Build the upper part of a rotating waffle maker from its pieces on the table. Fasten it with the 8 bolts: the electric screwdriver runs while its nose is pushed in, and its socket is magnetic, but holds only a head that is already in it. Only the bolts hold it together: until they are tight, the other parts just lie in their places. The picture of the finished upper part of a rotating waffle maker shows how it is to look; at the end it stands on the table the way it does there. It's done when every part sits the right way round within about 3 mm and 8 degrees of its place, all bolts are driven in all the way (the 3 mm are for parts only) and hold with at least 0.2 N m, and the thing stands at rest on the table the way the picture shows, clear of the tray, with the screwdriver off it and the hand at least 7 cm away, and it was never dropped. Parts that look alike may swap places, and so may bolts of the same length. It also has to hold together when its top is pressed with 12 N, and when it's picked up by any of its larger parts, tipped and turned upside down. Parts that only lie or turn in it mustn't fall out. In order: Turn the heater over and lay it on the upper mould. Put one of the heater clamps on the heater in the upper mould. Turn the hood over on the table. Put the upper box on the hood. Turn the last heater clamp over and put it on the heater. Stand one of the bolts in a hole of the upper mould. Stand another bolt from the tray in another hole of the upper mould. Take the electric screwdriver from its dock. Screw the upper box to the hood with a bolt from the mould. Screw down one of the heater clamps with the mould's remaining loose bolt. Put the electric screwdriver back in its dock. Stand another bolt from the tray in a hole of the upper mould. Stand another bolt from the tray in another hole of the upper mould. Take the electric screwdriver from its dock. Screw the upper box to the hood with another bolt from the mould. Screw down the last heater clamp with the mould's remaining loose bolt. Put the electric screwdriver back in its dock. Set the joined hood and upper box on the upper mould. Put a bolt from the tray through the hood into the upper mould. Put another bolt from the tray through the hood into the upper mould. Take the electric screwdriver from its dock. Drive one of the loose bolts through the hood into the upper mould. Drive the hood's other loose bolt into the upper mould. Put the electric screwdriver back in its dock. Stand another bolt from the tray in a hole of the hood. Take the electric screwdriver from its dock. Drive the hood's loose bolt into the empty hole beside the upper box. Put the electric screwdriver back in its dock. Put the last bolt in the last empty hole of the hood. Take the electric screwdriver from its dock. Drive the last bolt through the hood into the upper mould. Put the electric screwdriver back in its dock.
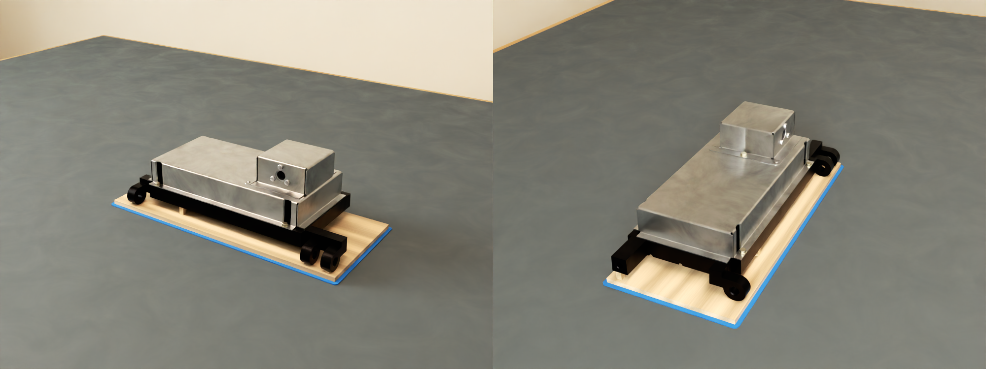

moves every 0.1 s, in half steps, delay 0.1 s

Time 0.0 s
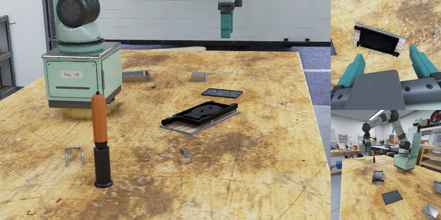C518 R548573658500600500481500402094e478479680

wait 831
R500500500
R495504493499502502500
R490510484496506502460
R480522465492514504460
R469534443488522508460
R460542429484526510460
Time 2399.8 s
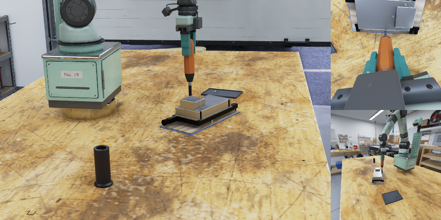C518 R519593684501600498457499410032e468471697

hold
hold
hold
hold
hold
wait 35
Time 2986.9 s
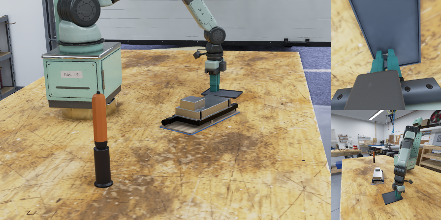C518 R549647764501600502452502412011e499526746

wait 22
R500506503
R500504503
R500500503
R498492499500502500500
R495484491
R491484480499504502500
R488492474496504502500
R488500474496504502500
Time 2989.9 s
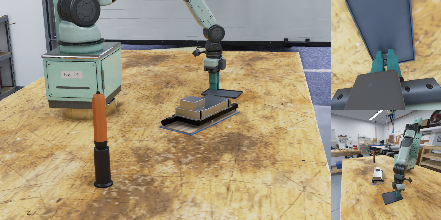C518 R547645760500600500450500413011e498523745

R491504482499504502500
R493504489
hold
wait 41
R500502500
R500506500
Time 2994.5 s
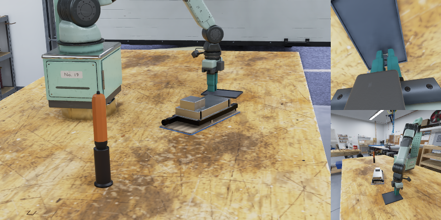C518 R546646758500600500449500414011e498522745

R500506500
R500506500
R500504500
R500504500
R500504500
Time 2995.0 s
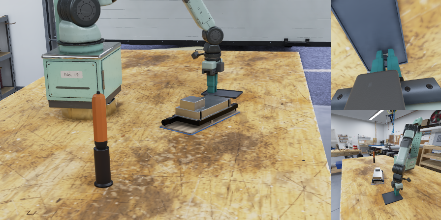C518 R545647758500600500449500414011e499523745

hold
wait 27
R500500500500500500506
hold
hold
hold
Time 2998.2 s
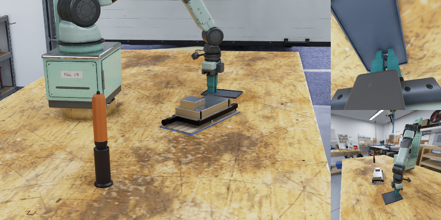C518 R545647758500600500449500414017e499523745

hold
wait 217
R500496500
R500492500503498500500
R500486500504492498500
R500484500507484495500
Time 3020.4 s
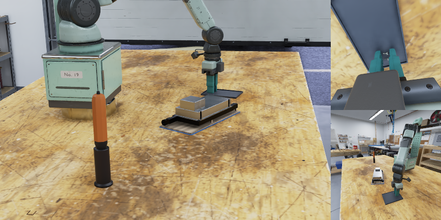C518 R546645758501600502452502412017e499522743

R499484502510476490500
R500486500513472490497
R500488500515468489500
R499490502514468486500
R499490502513468485500
